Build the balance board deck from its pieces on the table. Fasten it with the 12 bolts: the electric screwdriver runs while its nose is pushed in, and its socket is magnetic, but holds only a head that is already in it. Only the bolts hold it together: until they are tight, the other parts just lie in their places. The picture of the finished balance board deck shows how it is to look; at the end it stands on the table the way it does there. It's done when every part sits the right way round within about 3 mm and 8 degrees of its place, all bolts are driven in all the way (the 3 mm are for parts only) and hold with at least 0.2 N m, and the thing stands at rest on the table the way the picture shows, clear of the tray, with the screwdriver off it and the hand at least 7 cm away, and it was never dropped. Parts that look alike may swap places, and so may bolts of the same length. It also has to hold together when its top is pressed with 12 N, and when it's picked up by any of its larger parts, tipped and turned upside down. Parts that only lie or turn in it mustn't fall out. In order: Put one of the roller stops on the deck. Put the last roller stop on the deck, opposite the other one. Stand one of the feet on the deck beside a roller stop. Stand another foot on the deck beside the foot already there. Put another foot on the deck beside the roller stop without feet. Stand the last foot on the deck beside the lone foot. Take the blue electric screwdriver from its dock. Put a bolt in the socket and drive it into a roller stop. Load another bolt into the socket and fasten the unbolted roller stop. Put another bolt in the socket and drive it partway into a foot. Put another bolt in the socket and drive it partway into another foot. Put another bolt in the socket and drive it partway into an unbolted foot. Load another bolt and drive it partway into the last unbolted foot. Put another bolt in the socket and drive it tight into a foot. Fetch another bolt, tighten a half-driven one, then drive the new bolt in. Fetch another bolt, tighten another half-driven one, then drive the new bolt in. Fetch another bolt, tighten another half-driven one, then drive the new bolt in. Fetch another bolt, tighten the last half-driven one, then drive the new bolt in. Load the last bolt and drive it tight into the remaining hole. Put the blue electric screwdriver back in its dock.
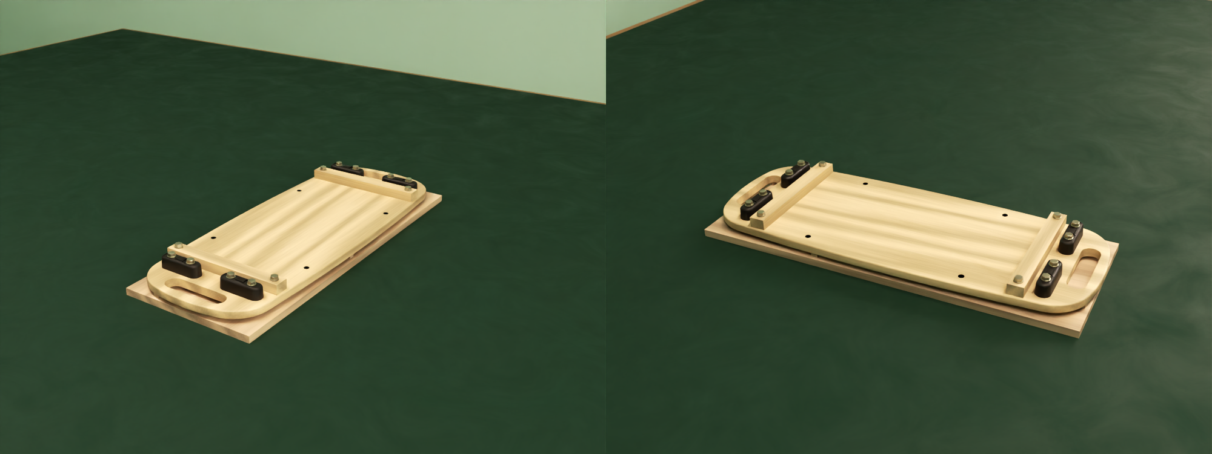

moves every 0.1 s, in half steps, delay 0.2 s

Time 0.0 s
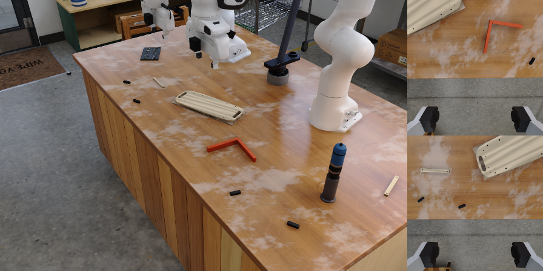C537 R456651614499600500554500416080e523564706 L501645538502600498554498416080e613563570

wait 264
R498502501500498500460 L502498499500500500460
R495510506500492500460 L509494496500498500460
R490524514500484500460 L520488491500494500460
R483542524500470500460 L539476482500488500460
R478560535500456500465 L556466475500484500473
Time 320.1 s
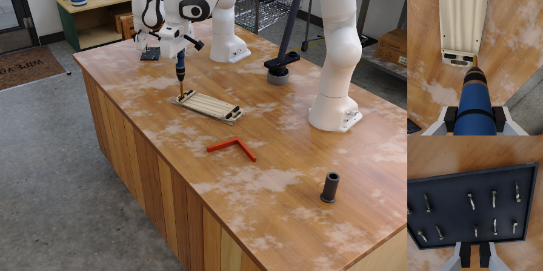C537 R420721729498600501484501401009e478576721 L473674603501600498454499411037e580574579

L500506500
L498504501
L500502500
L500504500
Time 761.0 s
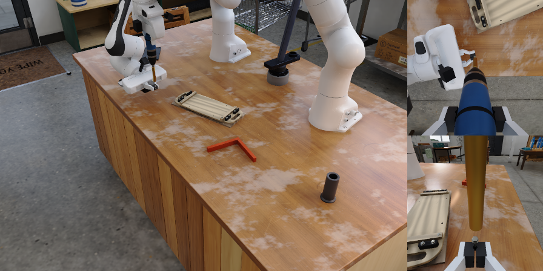C537 R447703600568514428428502431002e460601692 L447653600505600500554498416036e563587576

L500510500
L499506498500502500500
L499506498500506500500
L500504500500522500500
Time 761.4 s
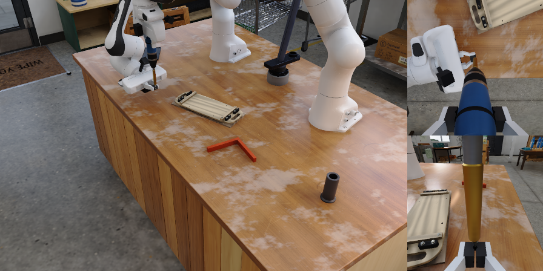C537 R447703600568514428428502431002e460601692 L447657600505600500554498416036e563587576

R500498500 L501500502500544500500
L500500500500560500500
L500500500500568500500
L501500502500570500500
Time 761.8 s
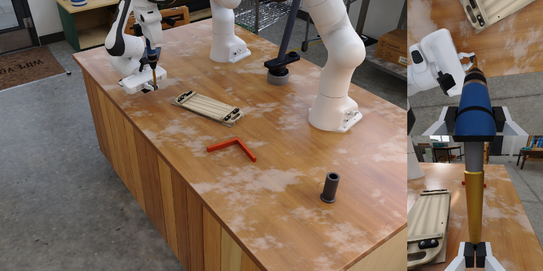C537 R447704600568514428428502431002e460601692 L447658600505600499538498408036e562588576

L501500502500570500500
L501502502500572500500
L500502500500570500500
L500502500500556500500
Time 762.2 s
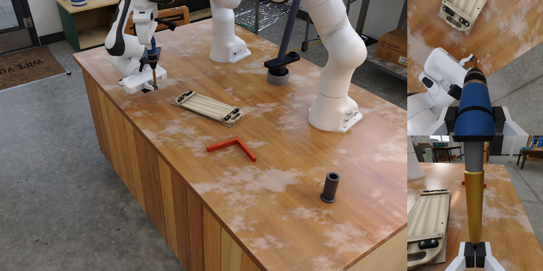C537 R447703600568514429428502431001e460601692 L447657601504600497486498401036e562588574

L501502502500540500500
L501500502500522500500
L500500500500508500500
hold
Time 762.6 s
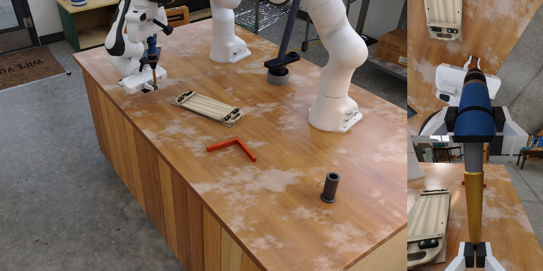C537 R447704600568515428428502431002e460601692 L447658601503600495445497416036e562588573

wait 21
L500498500
L500494500
L500492500
L498492501
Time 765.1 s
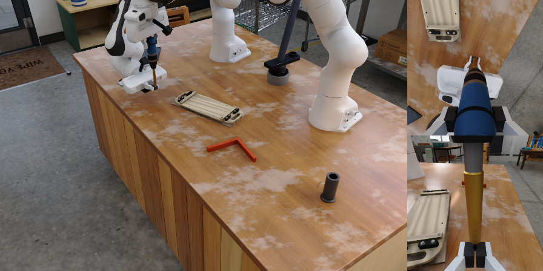C537 R447703600568514429428502431002e460601692 L447657601503600495443497418036e562588573

L498496501
L498502501500498500500
L500504500500492500500
L500504500500482500500
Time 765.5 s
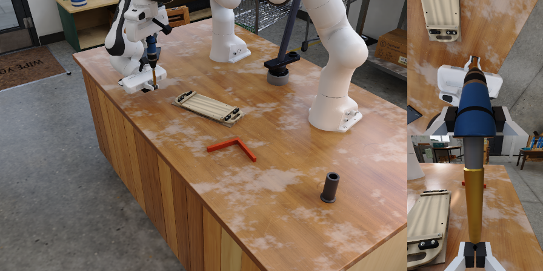C537 R447703600568514428428502431002e460601692 L447657601503600495443498418036e561588573

L500502500500462500500
L500502500500444500500
R500498500 L500502500500436500500
L500502500500434500500
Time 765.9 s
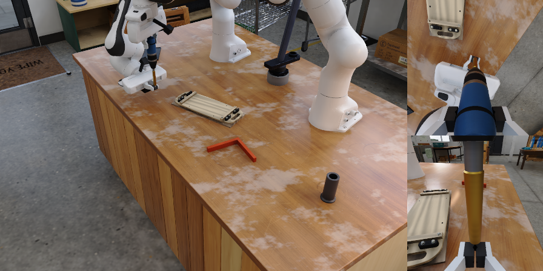C537 R447704600568514429428502431002e460601692 L447657601503600496456497410036e561589574

L500502500500434500500
L500502497501434502500
L500500500500434500500
L499500498500438500500
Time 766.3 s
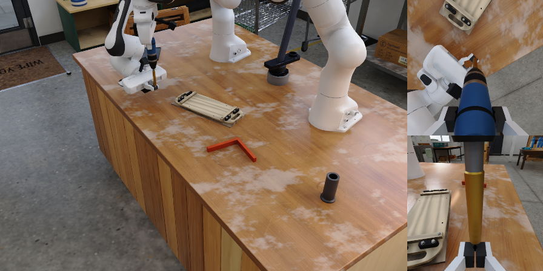C537 R447704600568514429428502431002e459601692 L447658601505600498506497400036e562588575

L500500500500452500500
L500500500501468502500
L500500500500486500500
L500500500500496500500
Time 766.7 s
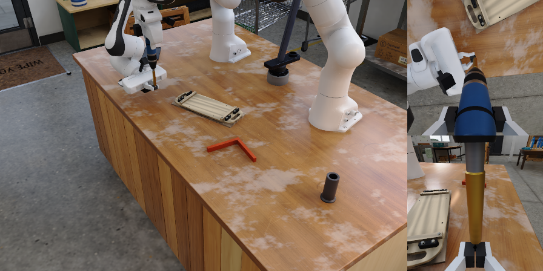C537 R447704600568514429428502431001e460601692 L447658600505600500549497413036e562588576

hold
hold
hold
hold
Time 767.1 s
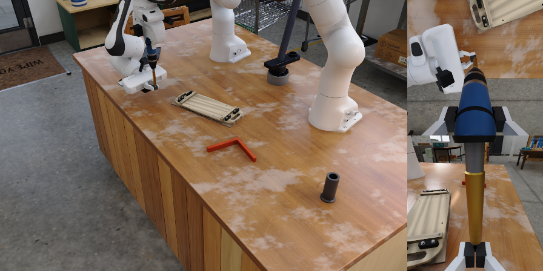C537 R447704600568514429428502431001e460601692 L447658600505600500555498416036e563587576

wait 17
L500498500
L500496500
L500492500
L500492500
L500494500
L500500500
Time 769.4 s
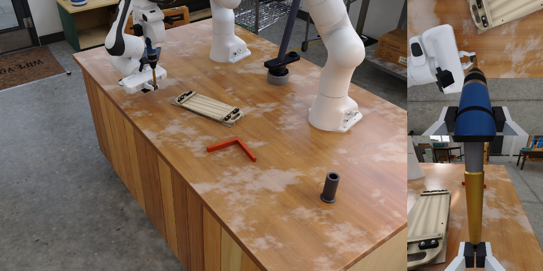C537 R447703600568514428428502431002e460601692 L447657600505600500555497416036e563587576

L500504500500506500500
L500504500500514500500
L500502500500532500500
L502502499500550500500
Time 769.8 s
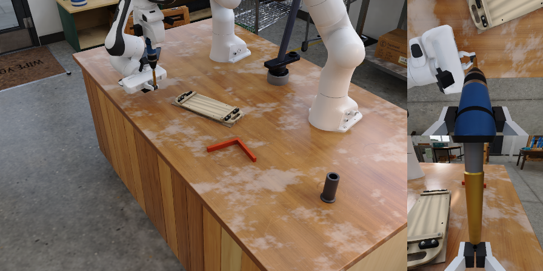C537 R447703600568514428428502431002e460601692 L447657600505600500552498414036e563587576

L502500499500560500500
L500500500500564500500
L500500500500566500500
L500500500500566500500
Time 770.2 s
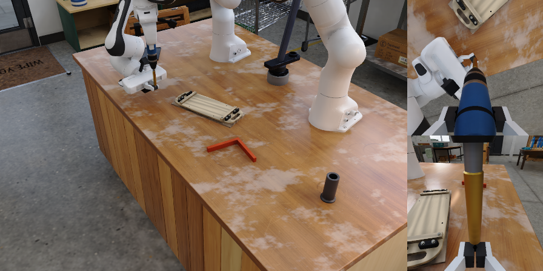C537 R447704600568514429428502431002e460601692 L447658601505600498515498401036e562588575

L501500502500566500500
L500498503500564500500
L500498500500554500500
L500498500500538500500
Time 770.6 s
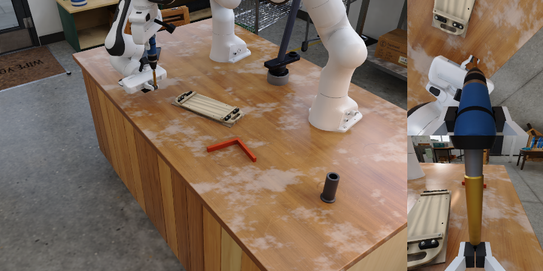C537 R447703600568514429428502431001e460601692 L447658601504600496465497406036e562588574

L500498500500520500500
hold
hold
L500498500500500500500
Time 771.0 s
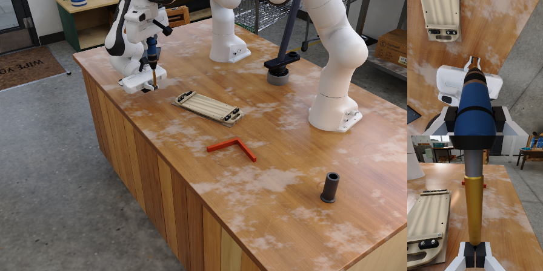C537 R447703600568514428428502431001e460601692 L447658601503600495443498418036e561588573

hold
hold
hold
L500496500500502500500
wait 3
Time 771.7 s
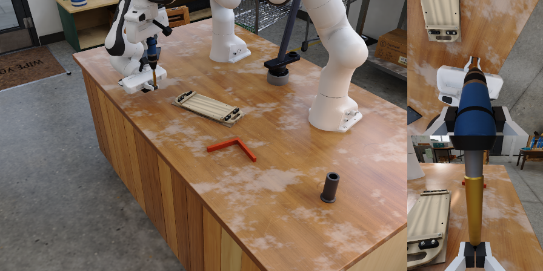C537 R447703600568514428428502431001e460601692 L447658601503600495442498418036e561588573

hold
hold
hold
hold
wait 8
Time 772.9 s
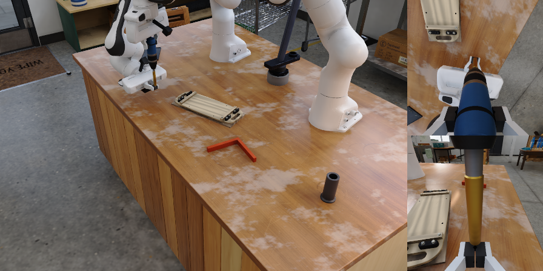C537 R447703600568514428428502431001e460601692 L447658601503600495442498418036e561588573

hold
hold
hold
hold
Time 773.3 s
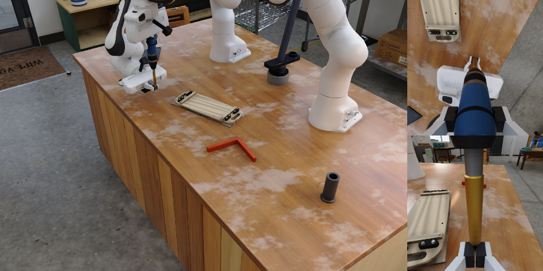C537 R447703600568514428428502431001e460601692 L447658601503600495442498418036e561588573

hold
hold
hold
hold
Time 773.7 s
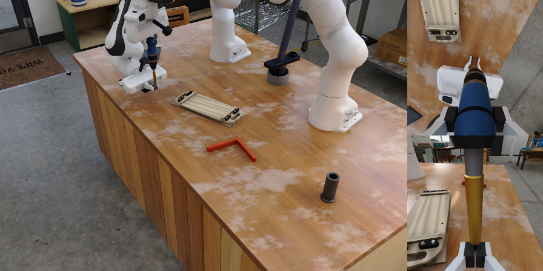C537 R447703600568514428428502431001e460601692 L447658601503600495442498418036e561588573

hold
R500500500500500500514
R500500500500500500513
hold
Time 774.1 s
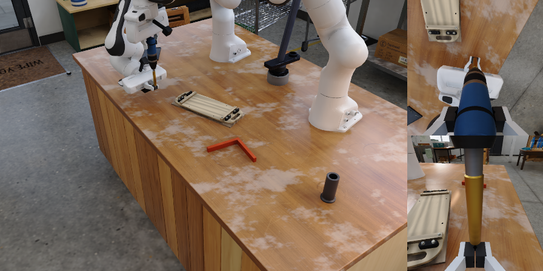C537 R447703600568514428428502431001e460601692 L447658601503600495442498418036e561588573

hold
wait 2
R500500503
R494500509 L500494500
R487500516501500502496 L501490502
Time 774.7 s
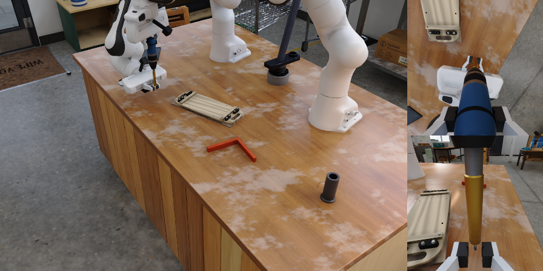C537 R447703600568514428428502431014e460601692 L447658601503600495442498418036e561588573

R480502531503498505500 L506486505500498500500
R476502546507494507500 L514486512
R473504566514490512500 L526490526500496500500
R475506582518484519500 L539498538500494500500
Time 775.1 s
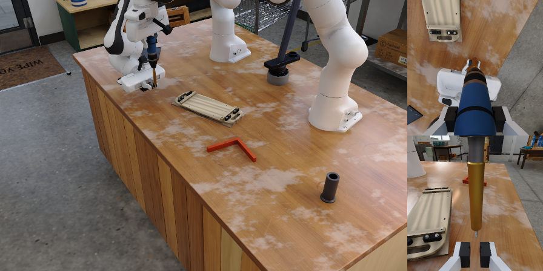C537 R445704604569516429428501431010e459600694 L447657601503600495443498418036e562588573

R478510597522480524500 L558512547500492500500
R479512605524478530500 L574520548500492500500
R480512610523476533500 L583526544500492500500
R482514609524474534500 L584526536500490500500
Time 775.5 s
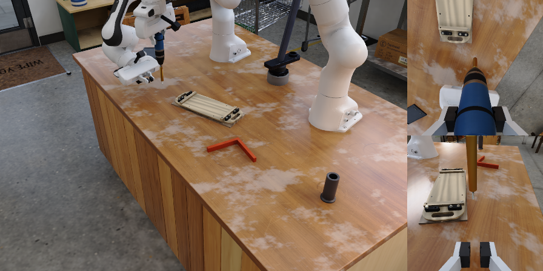C537 R439705621572533439435502424010e462594697 L456657609503600495447498415036e568582575

R480514607524474534500 L576528524500490497500
R479512605523474535500 L563528516500494497500
R479512608521476537500 L543530509
R480510607519476538500 L525528504500498500500
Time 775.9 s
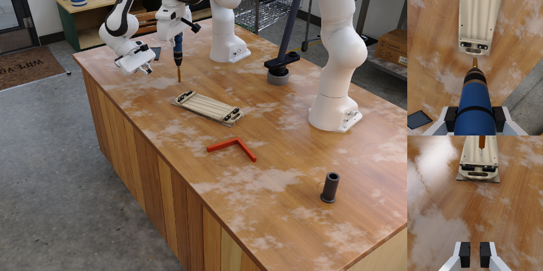C537 R435708644570559459449501414010e469586700 L473663617503600496453498412036e579574577

R479510608518476539500 L511524502
R476510608516474540500 L504520502
R474512609513474540500 L501512502
R475510606512476541500 L500504500
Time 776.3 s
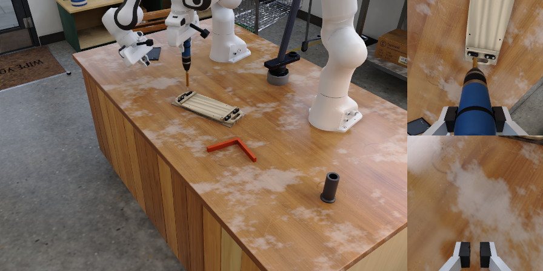C537 R430710667556581479464501407010e477579704 L479670618503600496454498411036e581573577

R476510605512476541500
R478510604509476540500
R478512604506476540500 L500498500
R479512601506478540500
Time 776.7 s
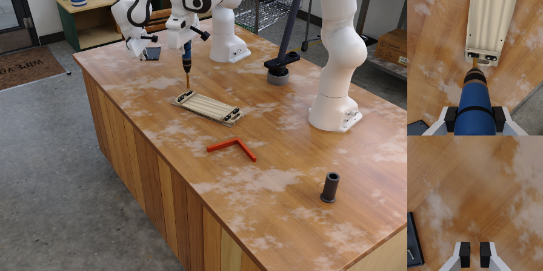C537 R425712690532595494481500402010e483574709 L480672618503600496454498411036e581573577

R483516583504482534500
R488522563501486526500
R495528541500492517500
R496530522501496509500
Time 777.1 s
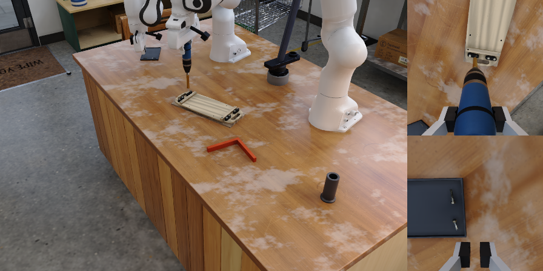C537 R421715710506600500497500400010e484572714 L480672618503600496454498411036e581573577

R497526510
R497516502501500502500
R498508501
hold
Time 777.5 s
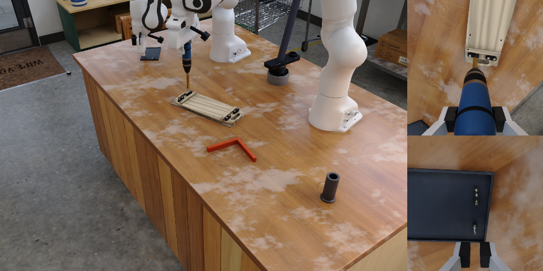C537 R420720717499600500501500400010e479575715 L480672619503600496454498411036e581573577

hold
hold
hold
hold
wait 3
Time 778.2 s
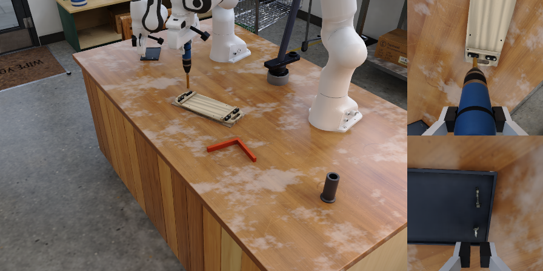C537 R419721717498600501501501400010e478576715 L480672618503600496454498411036e581573577

hold
hold
hold
hold
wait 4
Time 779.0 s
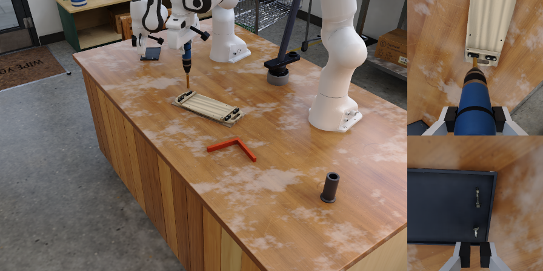C537 R419721717498600501501501400010e478576715 L480672618503600496454498411036e581573577

hold
hold
hold
hold
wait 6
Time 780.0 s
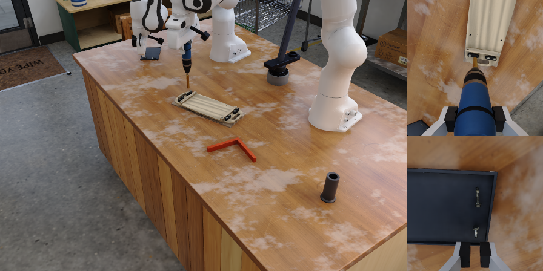C537 R419721717498600501501501400010e478576715 L480672618503600496454498411036e581573577

hold
hold
hold
hold
hold
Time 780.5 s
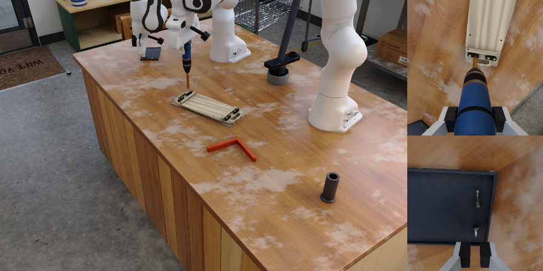C537 R419721717498600501501501400010e478576715 L480672618503600496454498411036e581573577

hold
hold
hold
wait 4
L499500498
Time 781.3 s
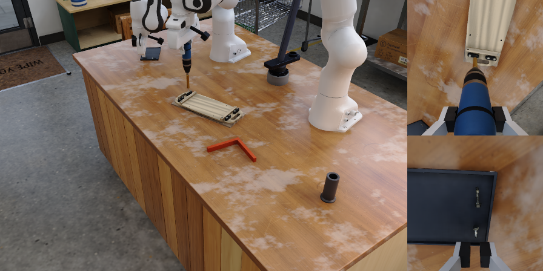C537 R419721717498600501501501400010e478576715 L480672618503600496454498411036e581573577

L498504497
L498506497
L498504497
L499504498
L499506498
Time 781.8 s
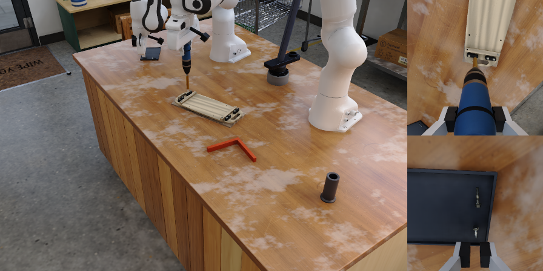C537 R420721717498600501501501400010e478576715 L479673618503600496454498411036e580574577

L500506500
L501506502
L501506502
L500508500
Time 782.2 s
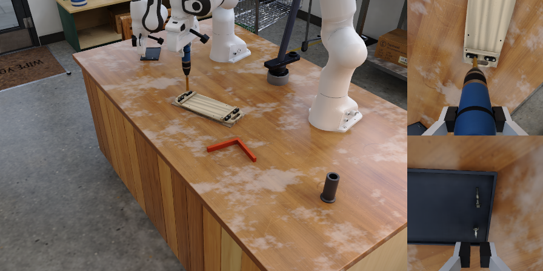C537 R420721717498600501501501400010e478576715 L479674618503600496454498411036e579574577

L500506500
L500504500
L500500500
L500502500
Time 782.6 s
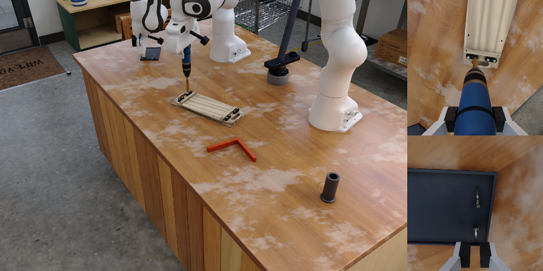C537 R420721717498600501501501400010e478576715 L479676618503600496454498411036e579575577

hold
L500498500
L500500500
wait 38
L499502498
L500502497
hold
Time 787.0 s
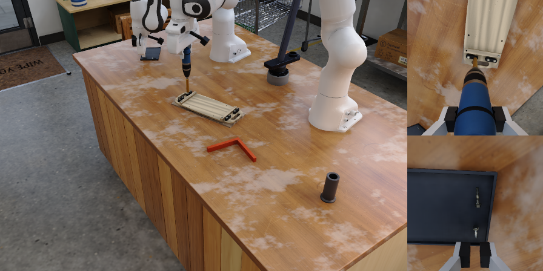C537 R420721717498600501501501400010e478576715 L479676618503600496454498411036e578575577

L503504498
L504504499
L504504499
hold
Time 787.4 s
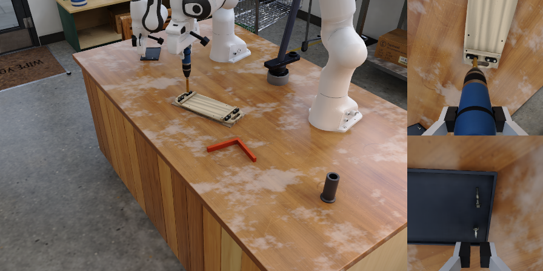C537 R420721717498600501501501400010e478576715 L479677618503600497454498411036e579574577

hold
L500502500
L498502501
hold
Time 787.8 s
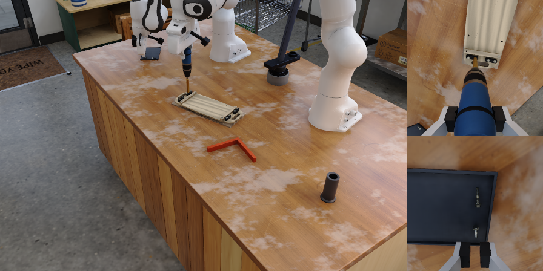C537 R420721717498600501501501400010e478576715 L480677617503600496454498411036e579574577

hold
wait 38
R500500500500500500505
R503502500494498499500
R507506500490496497500
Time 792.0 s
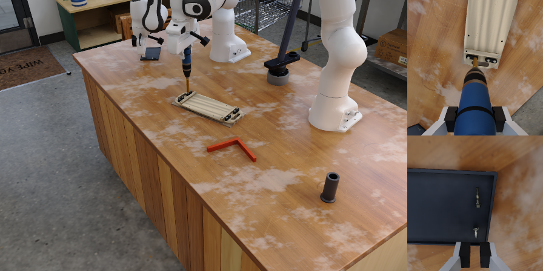C537 R420721717498600501501501400010e478576715 L479677618503600496454498411036e579575577

R510510500488494496500
R509510499486492498505
R506510498490496500497
R503508498496498501500
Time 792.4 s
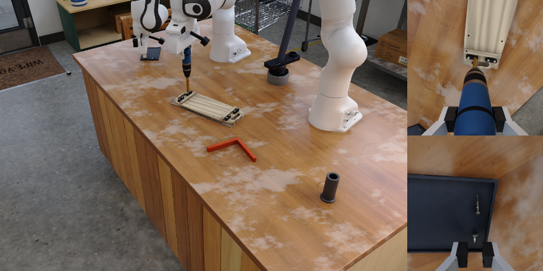C537 R421723717500600494505494400015e477576719 L479677618503600496454498411036e579575577

R502508499
R501506502 L500502500
R500504500
R500504500
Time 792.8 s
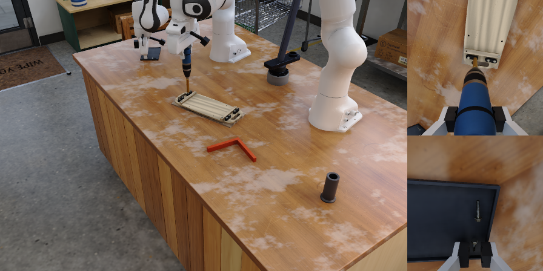C537 R422725716500600490507490401012e475577722 L479677618503600496454498411036e579575577

R500502500
hold
R498500501500500500495
R500500500
hold
